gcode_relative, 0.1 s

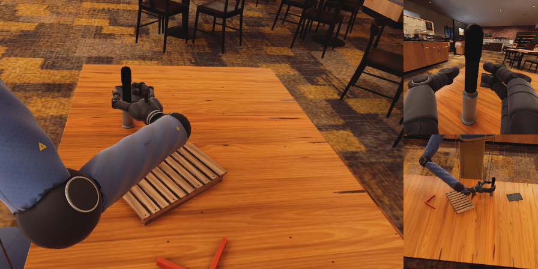R 598 2 144, -12 99 0, 99 12 0, 50, tips 0 -37 176, 15 36 178, -15 35 178. Base. Camera 275 -962 708, 46 67 -58, 86 -50 10

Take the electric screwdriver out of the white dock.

G91 G1 X0.0 Y0.0 Z0.0 A0.0 B0.0 C0.0 S51.7
